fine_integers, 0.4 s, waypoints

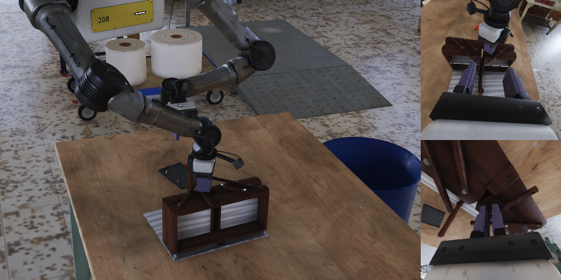R 468 37 179, 0 0 -100, 74 -67 0, 9. L 309 84 273, 90 -26 -36, -27 -96 0, 54. Base. Camera 1778 -906 1174, -71 52 -46, 58 81 2
46811,3726,17930,-28712,-12664,-69,906,30923,8398,27330,24441,-3391,16756,5399,0,0,0

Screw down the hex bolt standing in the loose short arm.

46791,3769,17956,-26396,-16951,-75,6,30908,8420,27387,24349,-3525,16773,5399,8,19,4
